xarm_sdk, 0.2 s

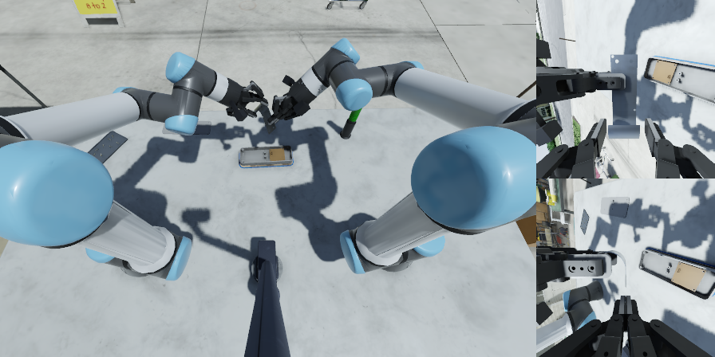R 441 -32 239, -18 68 -71, 19 -68 -71, 0. L 484 24 246, 19 -68 -70, -18 68 -71, 52. Camera -96 -1 845, 46 -1 -89, -2 -100 0
right.set_servo_cartesian([440.8, -32.2, 239.2, -135.2, -0.1, 15.0])
right.set_gripper_position(0)
left.set_servo_cartesian([484.5, 24.5, 246.3, -134.8, 0.5, -164.7])
left.set_gripper_position(520)

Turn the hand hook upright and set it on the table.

right.set_servo_cartesian([440.8, -32.1, 239.3, -135.1, -0.1, 15.0])
right.set_gripper_position(2)
left.set_servo_cartesian([484.2, 24.7, 246.3, -134.8, 0.5, -164.7])
left.set_gripper_position(340)
